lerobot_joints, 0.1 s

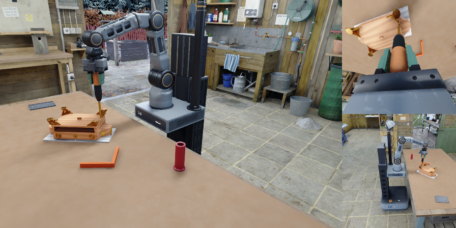R joints -1 5 104 0 71 140, 453 7 273, -1 0 -100, -66 75 0, 34. Torso joints 423. Base. Camera 903 994 549, -63 -67 -39, -74 68 3
{"j1.pos": -0.9, "j2.pos": 5.2, "j3.pos": 103.8, "j4.pos": 0.4, "j5.pos": 71.0, "j6.pos": 139.8, "grip.pos": 36, "t1.pos": 423.4, "forward.pos": 0.0, "left.pos": 0.0, "turn_left.pos": 0.0}

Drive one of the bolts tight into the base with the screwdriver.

{"j1.pos": -0.9, "j2.pos": 5.4, "j3.pos": 104.1, "j4.pos": 0.4, "j5.pos": 70.7, "j6.pos": 139.8, "grip.pos": 21, "t1.pos": 423.1, "forward.pos": 0.1, "left.pos": 0.0, "turn_left.pos": 0.0}
